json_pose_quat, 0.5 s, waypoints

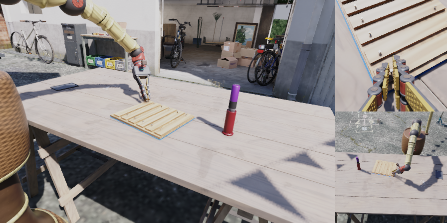R 678 -331 48, -41 -50 -76, -80 61 3, 6. Base. Camera -214 -897 437, 82 40 -41, 45 -89 4
{"arm": {"position": [0.678, -0.331, 0.048], "rotation": [0.316, 0.422, -0.838, 0.140], "gripper": 0.006}, "base": [0.000, 0.000, 0.000]}

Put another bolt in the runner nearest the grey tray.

{"arm": {"position": [0.678, -0.331, 0.046], "rotation": [0.312, 0.424, -0.839, 0.135], "gripper": 0.002}, "base": [0.000, 0.001, 0.000]}
